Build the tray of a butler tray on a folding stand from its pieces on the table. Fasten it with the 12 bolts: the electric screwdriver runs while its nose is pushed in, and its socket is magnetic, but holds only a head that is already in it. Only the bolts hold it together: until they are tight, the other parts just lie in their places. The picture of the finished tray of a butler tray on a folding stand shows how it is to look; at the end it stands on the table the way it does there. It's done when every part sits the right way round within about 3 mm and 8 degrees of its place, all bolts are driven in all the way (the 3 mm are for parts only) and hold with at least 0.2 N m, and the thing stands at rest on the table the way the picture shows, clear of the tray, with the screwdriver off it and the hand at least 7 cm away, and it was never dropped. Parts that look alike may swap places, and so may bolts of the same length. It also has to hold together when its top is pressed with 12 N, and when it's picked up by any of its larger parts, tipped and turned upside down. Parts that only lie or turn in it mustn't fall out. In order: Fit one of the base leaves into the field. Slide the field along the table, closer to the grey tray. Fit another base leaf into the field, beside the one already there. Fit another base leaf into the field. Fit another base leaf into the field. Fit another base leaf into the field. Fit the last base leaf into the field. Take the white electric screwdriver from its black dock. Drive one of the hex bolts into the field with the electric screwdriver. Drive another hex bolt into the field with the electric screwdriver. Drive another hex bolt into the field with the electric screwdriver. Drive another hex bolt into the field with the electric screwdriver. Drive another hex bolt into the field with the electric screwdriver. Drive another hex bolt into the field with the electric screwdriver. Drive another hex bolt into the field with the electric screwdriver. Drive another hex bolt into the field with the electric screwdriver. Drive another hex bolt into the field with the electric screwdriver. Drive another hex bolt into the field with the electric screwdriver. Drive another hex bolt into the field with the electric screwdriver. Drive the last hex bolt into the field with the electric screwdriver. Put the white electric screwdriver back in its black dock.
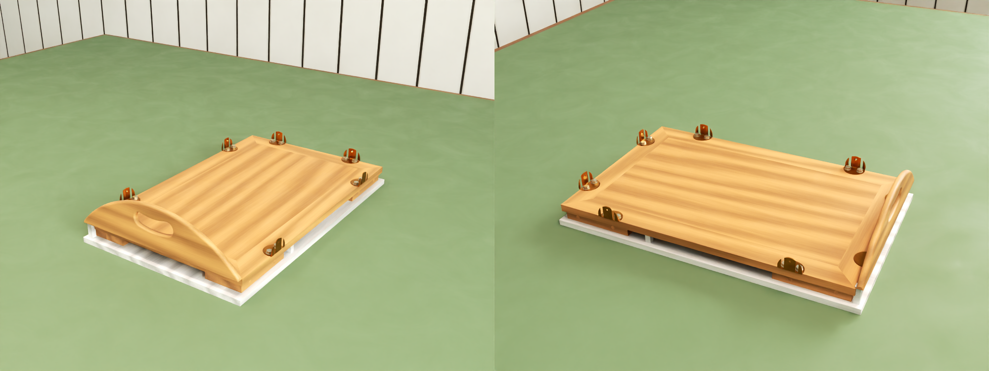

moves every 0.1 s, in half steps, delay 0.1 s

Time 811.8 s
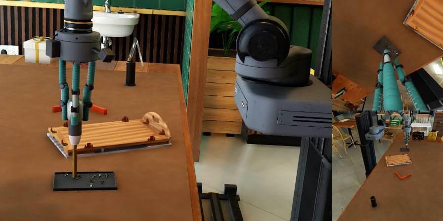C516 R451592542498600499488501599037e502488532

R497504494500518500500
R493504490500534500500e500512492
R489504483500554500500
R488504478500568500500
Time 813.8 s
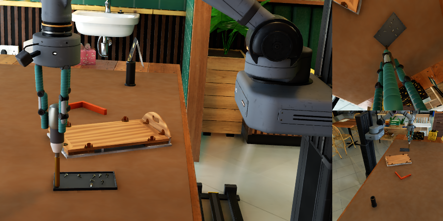C516 R443592528500600502599500510037e498496522

R507486507494498505500
R514486517487496509500
R523492528480492514500
R530500538477490516500
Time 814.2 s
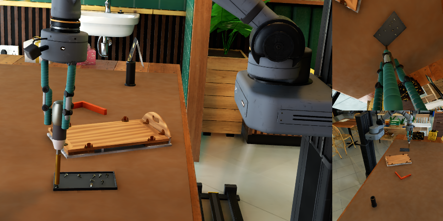C516 R445590530494600495599506512037e502493525

R531504542475490520500
R533508543475490520500
R531510545475488520500
R528514542475488520500
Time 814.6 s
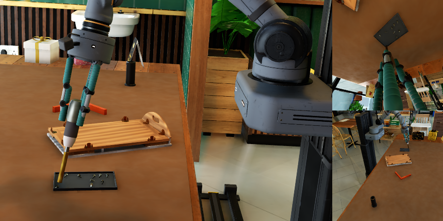C516 R452592539480595475595525517037e512490536

R528518539475490523500
R530522538475490523500
R529524536475490523500
R526528536477490525500
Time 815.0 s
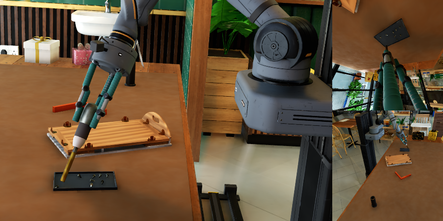C516 R458596548467584456588544518037e517494551

R523530539478490526500e502552581
R521532537478492526500
R520532533477492525500e496562589
R520532528478492526500e494566590
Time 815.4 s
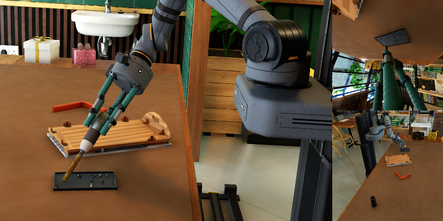C516 R463603555456567440576563514037e518506568

R519534526481496526500e496572583
R515532519484498524500
R509520513488496517500e499550548
R507510507494496508500
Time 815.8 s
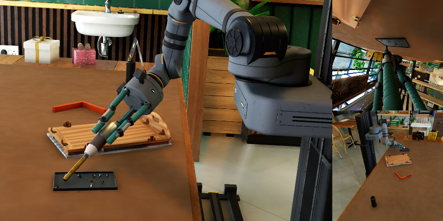C516 R467610560447548430563577506037e518521585

hold
hold
R501500499
R500500500499500501500
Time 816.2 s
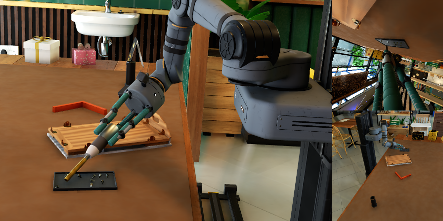C516 R467611561447546429561579506037e517524589

hold
hold
hold
hold
hold
